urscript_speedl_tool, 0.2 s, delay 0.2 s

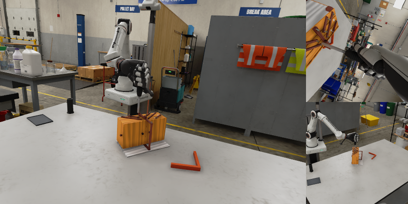R -42 179 777, 16 33 -93, 99 -2 16, 0, tips 92 136 113, 31 50 89, 8 51 79, -17 52 71, -42 62 70. Base. Camera 503, 3 30 95, 100 -10 0

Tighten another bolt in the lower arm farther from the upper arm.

speedl(in_tool([0.015, -0.078, -0.019, 0.00, 0.00, 0.00]), a=5)
rq_move(254)
set_thumb([0.000, 0.000, 0.000])
set_index([0.000, 0.000, 0.000])
set_middle([0.000, 0.000, 0.000])
set_ring([0.000, 0.000, 0.000])
set_little([0.000, 0.000, 0.000])
set_base([0.000, 0.000, 0.00])
